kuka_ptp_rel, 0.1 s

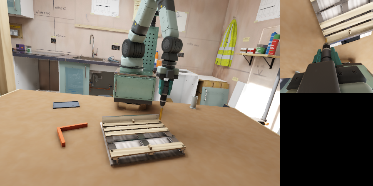R joints -28 23 2 133 -2 24 25, 298 140 958, 1 -1 -100, 13 -99 1, 31. Camera 1062 -43 1160, -96 8 -27, 5 99 11

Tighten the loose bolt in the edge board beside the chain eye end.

PTP_REL {A1 -0.01, A2 0.13, A3 -0.01, A4 0.02, A5 -0.01, A6 -0.15, A7 0.01}
GRIP(0.2)
